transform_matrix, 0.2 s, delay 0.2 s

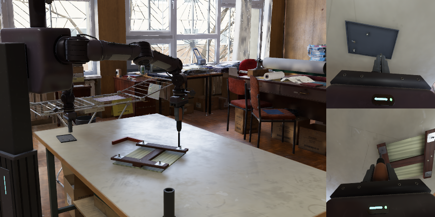R 639 -347 198, 0 0 -100, -100 0 0, 34. L 513 388 41, 1 -2 -100, 39 92 -2, 2. Base. Camera -931 -1360 651, 80 57 -21, 58 -81 0
right matrix: -0.002 -1.000 0.003 0.639 -1.000 0.002 -0.004 -0.347 0.004 -0.003 -1.000 0.198; gripper: 0.034
left matrix: -0.921 0.390 0.006 0.513 0.390 0.920 -0.021 0.388 -0.014 -0.017 -1.000 0.041; gripper: 0.002
base: 0.000 0.000 0.000

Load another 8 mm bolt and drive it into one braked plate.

right matrix: -0.001 -1.000 0.004 0.640 -1.000 0.001 -0.002 -0.347 0.002 -0.004 -1.000 0.193; gripper: 0.001
left matrix: -0.484 0.875 0.005 0.510 0.870 0.482 -0.102 0.334 -0.092 -0.045 -0.995 0.051; gripper: 0.000
